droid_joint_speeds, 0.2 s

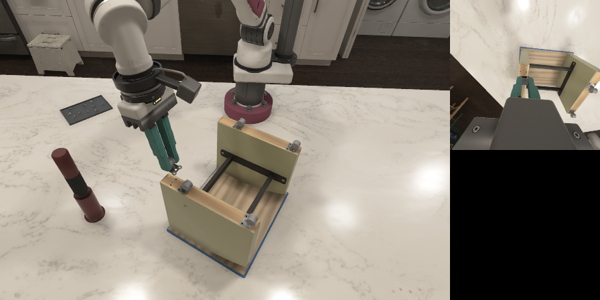R joints 27 41 58 -19 96 62, 469 -186 240, 8 16 -98, -87 49 1, 12. Camera 796 -96 610, -69 2 -72, -1 100 4

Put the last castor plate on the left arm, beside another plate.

[0.05, 0.09, 0.11, 0.11, -0.25, 0.02, 1.00]
